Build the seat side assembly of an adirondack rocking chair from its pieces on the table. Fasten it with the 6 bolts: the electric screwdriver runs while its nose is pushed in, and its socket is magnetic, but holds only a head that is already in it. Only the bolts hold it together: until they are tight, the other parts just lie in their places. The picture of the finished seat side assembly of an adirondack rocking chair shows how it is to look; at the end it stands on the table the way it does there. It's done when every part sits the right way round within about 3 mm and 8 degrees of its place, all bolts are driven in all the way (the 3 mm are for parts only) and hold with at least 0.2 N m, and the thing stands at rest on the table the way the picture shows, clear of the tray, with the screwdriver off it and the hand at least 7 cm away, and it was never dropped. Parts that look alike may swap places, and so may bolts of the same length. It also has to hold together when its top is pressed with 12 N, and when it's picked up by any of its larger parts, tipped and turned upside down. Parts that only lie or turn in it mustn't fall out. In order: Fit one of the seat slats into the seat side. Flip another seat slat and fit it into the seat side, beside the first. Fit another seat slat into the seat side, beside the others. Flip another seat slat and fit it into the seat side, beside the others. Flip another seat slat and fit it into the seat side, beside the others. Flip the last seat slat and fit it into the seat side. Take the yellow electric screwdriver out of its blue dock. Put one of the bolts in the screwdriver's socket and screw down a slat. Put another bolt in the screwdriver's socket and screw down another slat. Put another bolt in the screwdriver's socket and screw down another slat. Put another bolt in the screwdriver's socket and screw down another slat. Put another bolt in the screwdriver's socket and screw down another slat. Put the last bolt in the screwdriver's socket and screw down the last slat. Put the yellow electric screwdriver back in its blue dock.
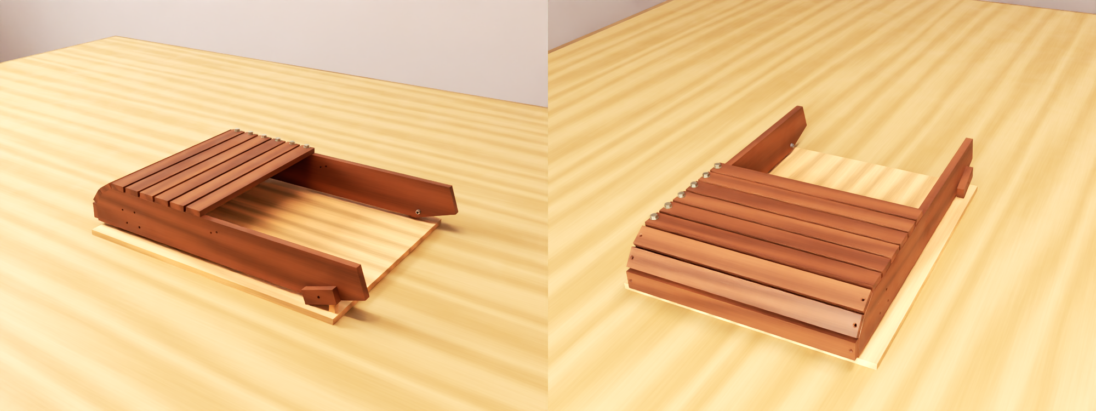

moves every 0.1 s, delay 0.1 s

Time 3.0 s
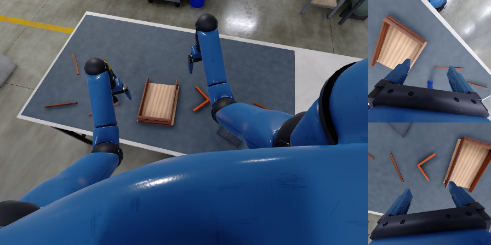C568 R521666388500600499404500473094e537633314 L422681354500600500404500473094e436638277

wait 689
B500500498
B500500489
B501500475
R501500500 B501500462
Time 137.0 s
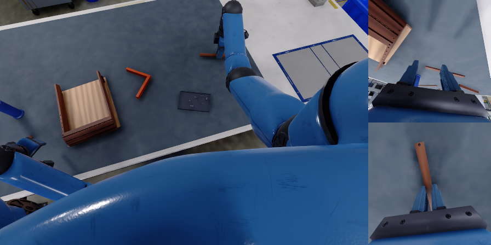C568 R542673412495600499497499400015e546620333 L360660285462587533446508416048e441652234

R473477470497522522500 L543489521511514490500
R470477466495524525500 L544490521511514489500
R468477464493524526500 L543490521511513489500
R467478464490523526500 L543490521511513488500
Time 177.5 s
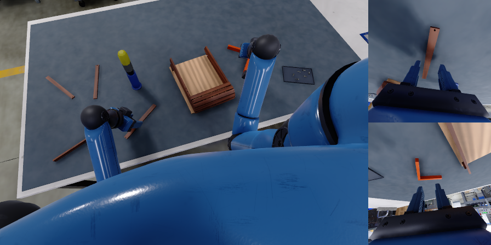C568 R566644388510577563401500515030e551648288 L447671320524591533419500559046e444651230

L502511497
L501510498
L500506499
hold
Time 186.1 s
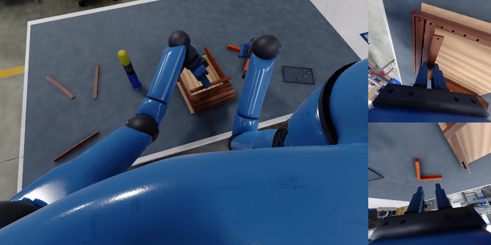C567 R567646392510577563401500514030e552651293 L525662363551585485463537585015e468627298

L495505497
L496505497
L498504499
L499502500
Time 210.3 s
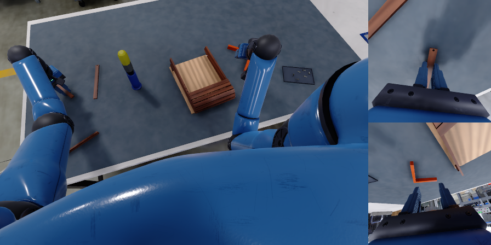C567 R561646391500578562401493508046e553651292 L360677362498600504441502419015e406622294

R465499490496488516500 L518479490515502506500
R463499489496488517500 L522479489518503506500
R459499488495487519500 L529477488521504506500
R455499487494486521500 L536476488524506505500
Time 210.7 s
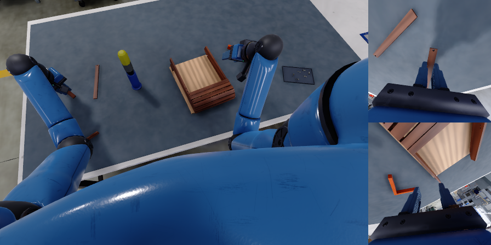C567 R546646387471578556405470492046e553651293 L368668358490596526438514423015e416638280

R453498485493486522500 L541477490525508503500
R453497484492487523500 L544478492524510501500
R453496485492487523500 L545480494522512499500
R453496486491488523500 L546481495521514497500
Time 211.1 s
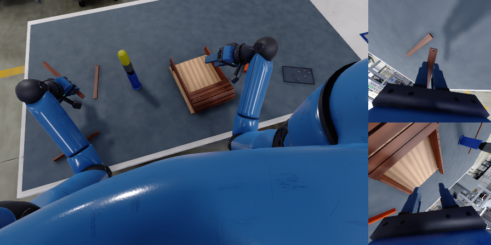C568 R524643376437567539423440480046e551648288 L384655350490580560428536440015e428647257

R453496486490489523500 L547481495521516495500
R454495486489489523500 L548480494520518494500
R455495485489489523500 L549479493518519493500
R456495485489490523500 L550478492517521492500
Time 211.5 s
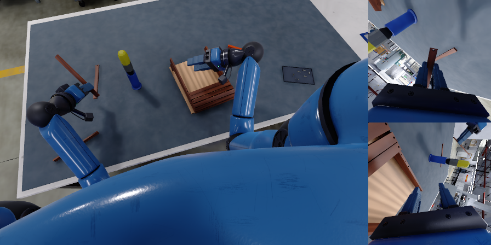C567 R504643374412545516452415480046e551651292 L406649351510558581421554472015e440653246

R457495486488491523500 L549478490516523490500
R459494487488492521500 L548478489514524488500
R462495488489493517500 L547478488512525486500
R466497489492495513500 L546478487509526484500
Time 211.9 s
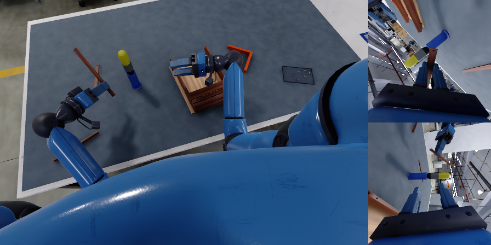C568 R484638363401515498485401492046e546649286 L426637343545534582427567512015e442651236

R473498492495497509500 L543479486505526483500
R480499494 L541481487502526481500
R487499496499500502500 L538484490497525480500
R493500498 L534490495490523480500
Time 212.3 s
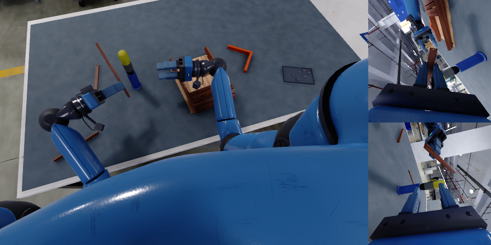C568 R472637359400501492499400500046e544649286 L446628338579511560457580541015e440651240

L529499503483520482500
L524508512478515485500
R500500500 L521515519476509489500
L518518521477506494500
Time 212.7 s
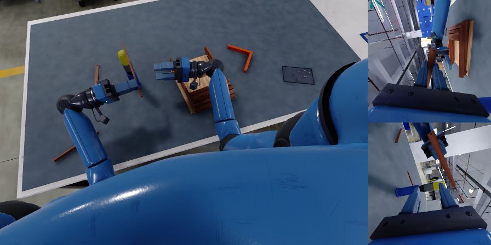C568 R470637359400500492500400501046e543649285 L459628339594498534492596528015e436650249

L515515518483503497500
L512511513489501499500
L509505507495500500500
L506501503
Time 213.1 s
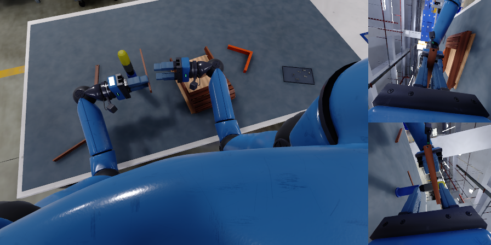C567 R471640363400500491500400501046e545651290 L467637351596499529500600501015e438651260

hold
hold
hold
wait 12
R500496499 L500496500
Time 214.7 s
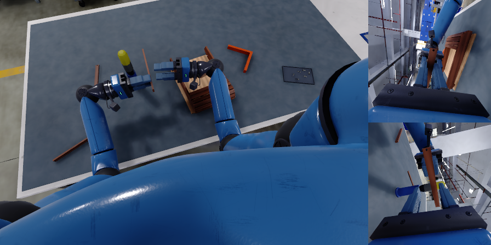C567 R471640363400500491500400500046e545651290 L469637352596500529500600501015e438651260

R500491499e500491500 L500491500e500491500
R500485500e500483500 L500485499e500483499
R500480500e500477500 L500480499e500478499
R500476500e500475500 L500476499e500475500
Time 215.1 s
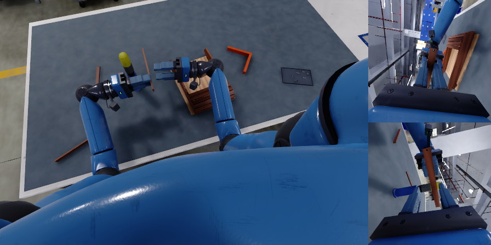C568 R470634357400500492500400501046e544646284 L468632346596500529500600501015e437645255

R500472500e500471500 L500472500e500471500
R500468500e500466500 L500469500e500466500
R500466500e500461499 L501466500e500461499
R500466499e500455498 L501465500e501455498
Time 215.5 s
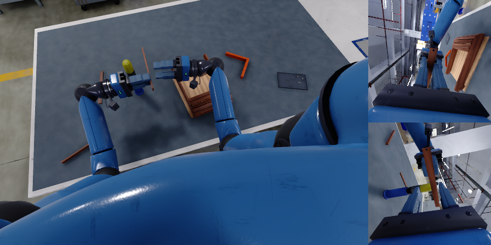C568 R474632360400500492500400501046e547646287 L472629349596500528500600501015e440645258

R500466499e501451497 L500466500e501451497
R500467500e501446496 L500467500e501447496
R500469500e501444495 L500469500e502444494
R500473499e501443494 L500473499e502443493
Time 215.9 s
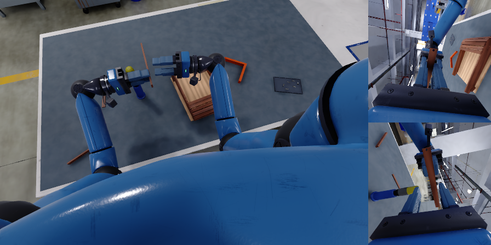C568 R470626356400500492500400500046e543645284 L467623345596500528500600501015e435644256

R500477499e501444493 L500477499e502444492
R500482500e501447493 L500482500e503448492
R500487500e501453493 L500487500e503454492
R500493500e501461493 L500493499e502462493
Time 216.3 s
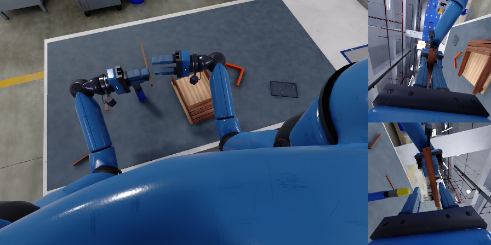C567 R474623364400500493500400500046e546642291 L472620353596500527500600501015e438641264

Re501471494 Le502472494
Re501481496 L500500500e501481496
hold
hold
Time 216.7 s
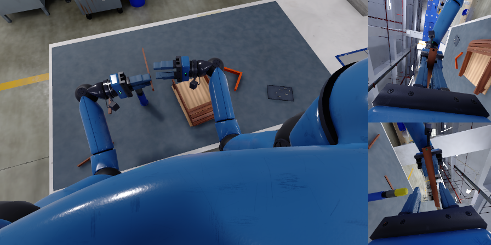C568 R474635359400500493500400501046e547647285 L472632348596500527500600501015e439646257

L500499500499500500500
hold
L500499500
hold
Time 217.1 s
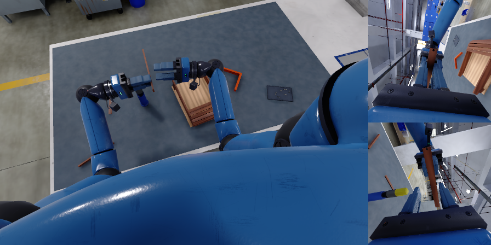C568 R473633357400500492500400501046e546645283 L470631346596500528500600500015e439644254

hold
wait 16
R500499499500500500486
R499498499
R497497498500500499500
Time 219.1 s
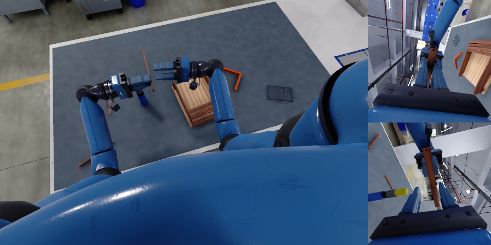C568 R473633357400500492500400501046e546645283 L470630346596500528500600500015e439644254

R493495497
R491493497
R491494497501500500500
R492497498
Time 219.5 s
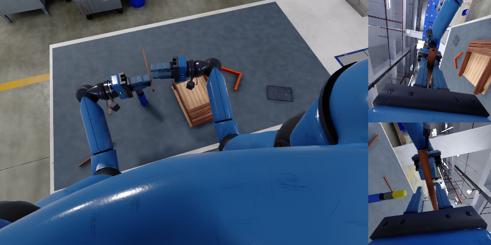C568 R470631356400501492499400500032e545645283 L470630346596500528500600500015e439644254

R494499498
R496500499
hold
hold
